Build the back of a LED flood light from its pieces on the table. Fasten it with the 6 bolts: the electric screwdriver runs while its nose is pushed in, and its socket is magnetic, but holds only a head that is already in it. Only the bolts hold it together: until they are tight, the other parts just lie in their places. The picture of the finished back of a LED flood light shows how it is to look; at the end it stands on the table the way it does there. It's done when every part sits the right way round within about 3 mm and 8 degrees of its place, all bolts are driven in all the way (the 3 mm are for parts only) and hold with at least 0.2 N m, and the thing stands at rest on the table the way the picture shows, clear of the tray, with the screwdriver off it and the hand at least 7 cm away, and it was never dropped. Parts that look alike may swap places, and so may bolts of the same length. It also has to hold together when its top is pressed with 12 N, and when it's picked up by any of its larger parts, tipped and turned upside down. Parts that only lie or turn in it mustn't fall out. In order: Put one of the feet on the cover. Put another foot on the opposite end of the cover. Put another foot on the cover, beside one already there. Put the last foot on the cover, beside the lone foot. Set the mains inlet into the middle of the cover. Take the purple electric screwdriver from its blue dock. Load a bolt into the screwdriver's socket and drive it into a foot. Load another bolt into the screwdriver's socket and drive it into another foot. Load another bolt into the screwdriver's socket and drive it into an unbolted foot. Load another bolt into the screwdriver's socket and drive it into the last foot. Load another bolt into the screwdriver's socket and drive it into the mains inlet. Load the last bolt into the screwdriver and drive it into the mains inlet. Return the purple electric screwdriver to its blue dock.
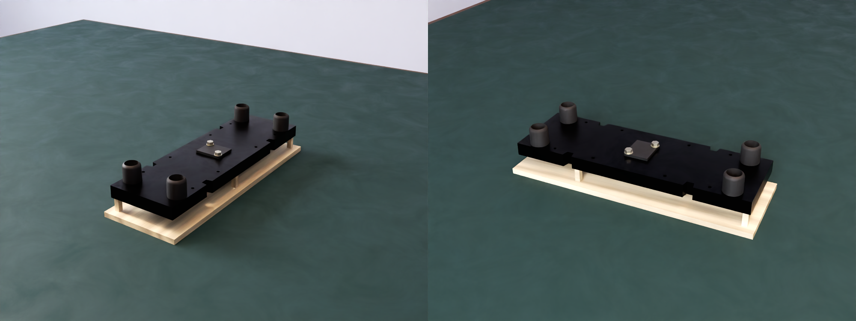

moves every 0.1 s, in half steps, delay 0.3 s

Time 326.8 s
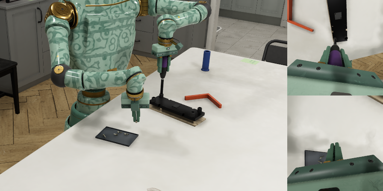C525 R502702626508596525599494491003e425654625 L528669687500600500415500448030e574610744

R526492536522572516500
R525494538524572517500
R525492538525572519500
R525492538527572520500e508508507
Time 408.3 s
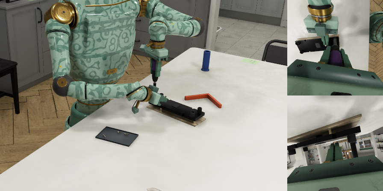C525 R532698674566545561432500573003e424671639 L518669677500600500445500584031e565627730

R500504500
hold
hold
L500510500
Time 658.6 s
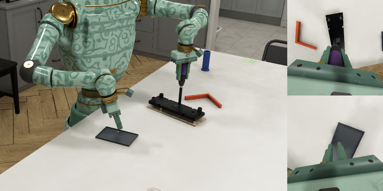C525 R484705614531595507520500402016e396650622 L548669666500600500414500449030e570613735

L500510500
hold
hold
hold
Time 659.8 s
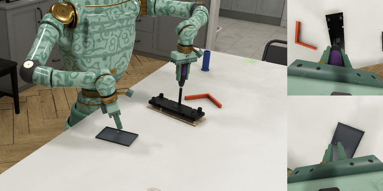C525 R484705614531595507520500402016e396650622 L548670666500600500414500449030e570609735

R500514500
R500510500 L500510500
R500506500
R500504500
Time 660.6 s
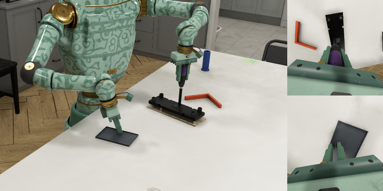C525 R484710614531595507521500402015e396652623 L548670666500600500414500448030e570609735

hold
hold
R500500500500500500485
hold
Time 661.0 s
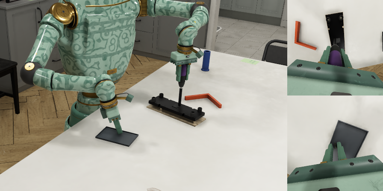C525 R484710614531595507521500402015e396652623 L548670666500600500414500448031e570610735

hold
hold
hold
hold
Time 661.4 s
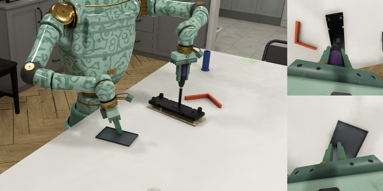C525 R484710614531595507521500402015e396652623 L548670666500600500414500449031e570610735

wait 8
R499498497
R498498493
R496498486
R495500484
R496500488
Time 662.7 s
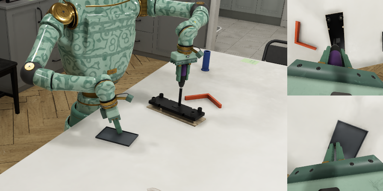C525 R484710613531595507521500402008e396652623 L548670666500600500414500449031e570610735

R498500493500500500514
R499500497500500500508
hold
hold
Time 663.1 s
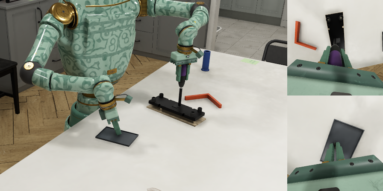C525 R483710611531595507521500402008e396652623 L548670666500600500414500449031e570610735

R500498500
R500494500499500502500
R503490499498500506500
R504486499498500512500
R506486500496500518500
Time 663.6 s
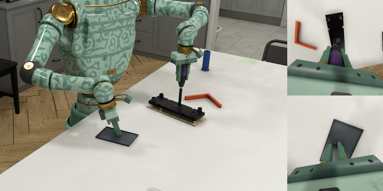C525 R483710610531595507521500402016e395652623 L548670666500600500414500449031e570610735

R508488503496500524500
R509492503495500526500
R508494501495500520500
R504496499496500511500
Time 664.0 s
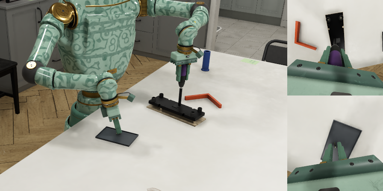C525 R483708610524597505521500402016e399650621 L548670666500600500414500449031e570610735

R500496500498500506500
hold
hold
hold
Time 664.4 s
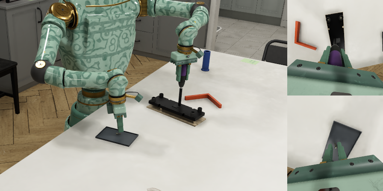C525 R485706610511599503521500402016e408649620 L548670666500600500414500449031e570610735

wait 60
R500500500500500500497
R500504500500502500507
R500508500500502500496
R499512502500502500500
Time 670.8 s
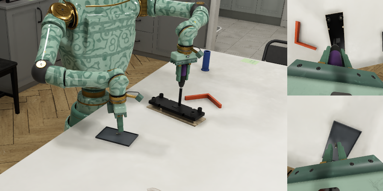C525 R485706611510600502521500402016e408649619 L548670666500600500414500449031e570610735

R499516502500502500500
R499518502
R499516502
R500510500
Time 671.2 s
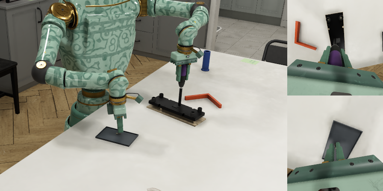C525 R484708611510600502519500402008e408649620 L548670666500600500414500449031e570610735

R500506500500502500500
R500504500
R500504500
hold
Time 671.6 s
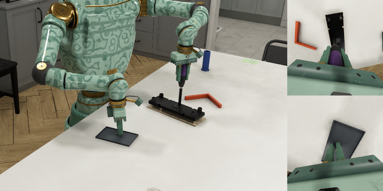C525 R484711611510600502519500402008e408651621 L548670666500600500414500449031e570610735

hold
R500502500
R500502500500500500492
hold
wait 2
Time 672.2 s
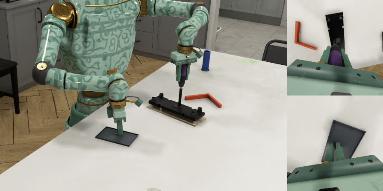C525 R484711611510600502518500402008e408651621 L548670666500600500414500449031e570610735

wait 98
R500496500
R500484500
R506472506504508499500
R516466520510520497500
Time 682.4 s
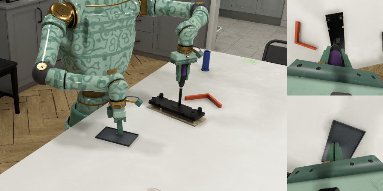C525 R484711611510600502518500402003e408651621 L548670666500600500414500449031e570610735

R528470535516534497500
R536480548522548497500
R541486554527556496500
R543490559528558497500
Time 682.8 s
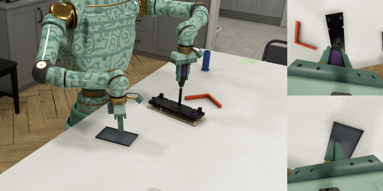C525 R486707613511599504511503401003e409649620 L548670666500600500414500449031e570610735

R543488559530558498500
R543488559532558500500
R541488558533558503500
R541488558534556505500
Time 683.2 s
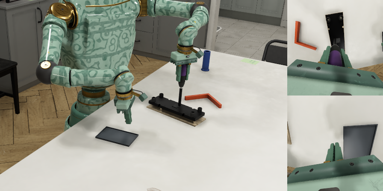C525 R493703624517597516475520405003e413649620 L548670666500600500414500449031e570610735

R543488559535556508500
R543488559537554510500
R543486559536554512500
R542486557538552513500
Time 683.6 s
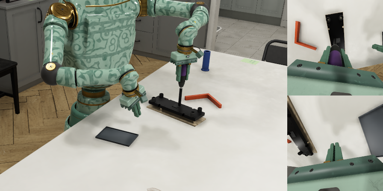C525 R502701637524592530439538431003e417651621 L548670666500600500414500449031e570610735

R542486557539550515500
R542488557539550515500e523520519
R543486559540548518500
R541486558542546521500
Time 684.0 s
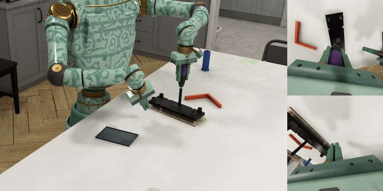C525 R511698649530585542415544471003e423653623 L548670666500600500414500449031e570610735

R542486557541546522500
R545486555542544525500
R543490555540540524500
R538496549537534521500
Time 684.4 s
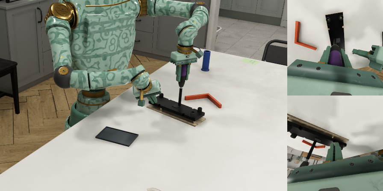C525 R519695662536576555407534514003e429656626 L548670666500600500414500449031e570610735

R530510542528526516500
R521526531516514510500
R513536519507506504500
R507534511
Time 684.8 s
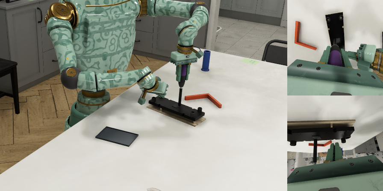C525 R528693674541565564412508547003e435659630 L548670666500600500414500449031e570610735

R502524505
R502514501
R500508500
R500506500
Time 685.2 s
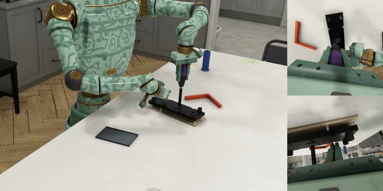C525 R532699679542562566415500553003e437662635 L548670666500600500414500449031e570610735

R498504499
R498506499
hold
hold
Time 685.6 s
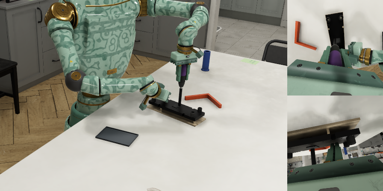C525 R532701679542562566415501553003e437663636 L548670666500600500414500449031e570610735

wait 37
L500506500
L500500500
L500482500
L499460502
L499430502
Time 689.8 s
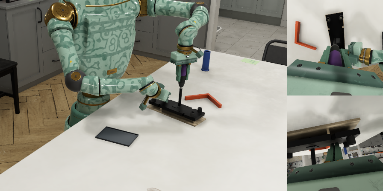C525 R532701679543561566415501553003e437663636 L548670666500600500414500449031e570609735

R498504499 L500410500
R498498499 L496406501
R500490500500502500500 L487414506
R503474497504506493500 L470438515
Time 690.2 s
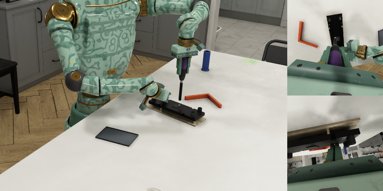C525 R532701679542561567415501553003e437663636 L548660666500600500414500448031e570605736

R505464498511512487500 L452466524
R504462495521518482500 L439488530
R500466494527524477500 L437500529
R494470494530524474500 L449504525
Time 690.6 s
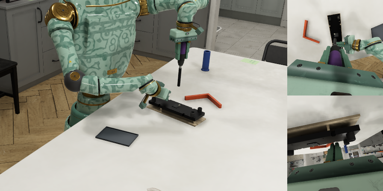C525 R533697678546559566417502556003e436663635 L544645668500600500414500448031e568593737

R489476496530522474500 L464502517
R488482498524516481500 L482500511
R492488499517512487500
R496492499509506492500
